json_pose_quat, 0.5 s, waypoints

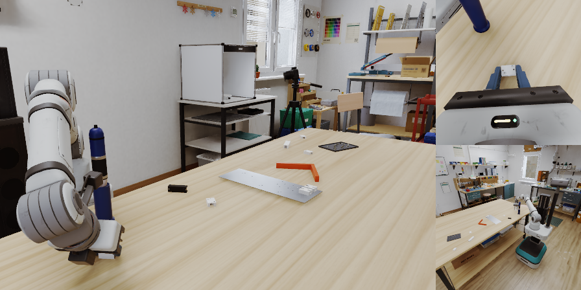R -180 -511 779, 62 35 -71, 49 -87 0, 31. Base. Camera -544 -1025 1147, 80 54 -25, 56 -83 0
{"arm": {"position": [-0.180, -0.511, 0.779], "rotation": [0.098, -0.893, -0.234, -0.370], "gripper": 0.031}, "base": [0.000, 0.000, 0.000]}

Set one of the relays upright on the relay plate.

{"arm": {"position": [-0.179, -0.511, 0.810], "rotation": [0.110, -0.914, -0.220, -0.324], "gripper": 0.024}}
